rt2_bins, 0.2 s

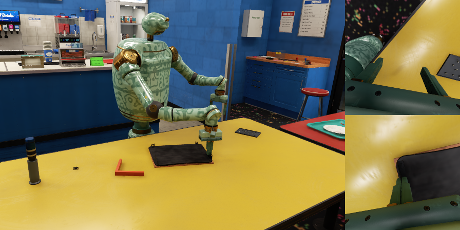R 550 -187 41, 0 0 -100, -76 -65 0, 0. L 399 341 102, 0 -7 -100, 100 0 0, 87. Base. Camera 1005 -1469 661, -45 84 -30, 88 48 3

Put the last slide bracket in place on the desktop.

0 126 127 123 128 128 128 255 128 128 128 128 128 128 52 128 128 128
